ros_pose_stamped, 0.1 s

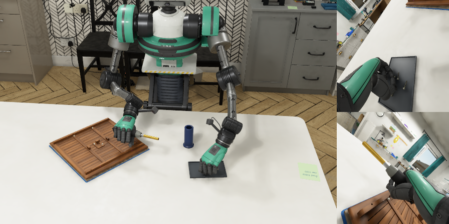R 605 -133 50, 51 -8 -86, 85 -9 51, 0, tips 36 65 102, 20 37 70, 5 35 71, -9 30 69, -21 28 68. L 677 212 -1, -1 0 -100, -71 70 1, 0, tips 18 -39 106, 19 -53 107, 6 -44 67, -10 -40 59, -21 -40 54. Base. Camera 1855 156 1027, -84 -7 -53, -9 100 0
right_pose: {position: {x: 0.6050, y: -0.1326, z: 0.0501}, orientation: {x: 0.719, y: 0.643, z: 0.169, w: 0.205}}
right_gripper: {position: 0.0000}
right_thumb: {thumb_x: 0.0359, thumb_y: 0.0652, thumb_z: 0.1022}
right_index: {index_x: 0.0197, index_y: 0.0366, index_z: 0.0703}
right_middle: {middle_x: 0.0055, middle_y: 0.0349, middle_z: 0.0707}
right_ring: {ring_x: -0.0089, ring_y: 0.0297, ring_z: 0.0690}
right_little: {little_x: -0.0209, little_y: 0.0284, little_z: 0.0682}
left_pose: {position: {x: 0.6772, y: 0.2121, z: -0.0012}, orientation: {x: 0.387, y: -0.922, z: -0.003, w: 0.003}}
left_gripper: {position: 0.0000}
left_thumb: {thumb_x: 0.0175, thumb_y: -0.0393, thumb_z: 0.1058}
left_index: {index_x: 0.0191, index_y: -0.0526, index_z: 0.1073}
left_middle: {middle_x: 0.0062, middle_y: -0.0436, middle_z: 0.0671}
left_ring: {ring_x: -0.0096, ring_y: -0.0405, ring_z: 0.0595}
left_little: {little_x: -0.0209, little_y: -0.0396, little_z: 0.0539}
base: {forward: 0.0000, left: 0.0000, turn_left: 0.000}

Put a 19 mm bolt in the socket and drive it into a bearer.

right_pose: {position: {x: 0.6048, y: -0.1324, z: 0.0509}, orientation: {x: 0.719, y: 0.643, z: 0.169, w: 0.204}}
right_thumb: {thumb_x: 0.0337, thumb_y: 0.0718, thumb_z: 0.0978}
right_index: {index_x: 0.0190, index_y: 0.0446, index_z: 0.0533}
right_middle: {middle_x: 0.0052, middle_y: 0.0439, middle_z: 0.0527}
right_ring: {ring_x: -0.0108, ring_y: 0.0415, ring_z: 0.0456}
right_little: {little_x: -0.0236, little_y: 0.0396, little_z: 0.0443}
left_pose: {position: {x: 0.6766, y: 0.2115, z: 0.0024}, orientation: {x: 0.387, y: -0.922, z: -0.003, w: 0.002}}
left_thumb: {thumb_x: 0.0177, thumb_y: -0.0426, thumb_z: 0.1043}
left_index: {index_x: 0.0192, index_y: -0.0487, index_z: 0.1051}
left_middle: {middle_x: 0.0062, middle_y: -0.0436, middle_z: 0.0640}
left_ring: {ring_x: -0.0096, ring_y: -0.0415, ring_z: 0.0573}
left_little: {little_x: -0.0207, little_y: -0.0397, little_z: 0.0531}
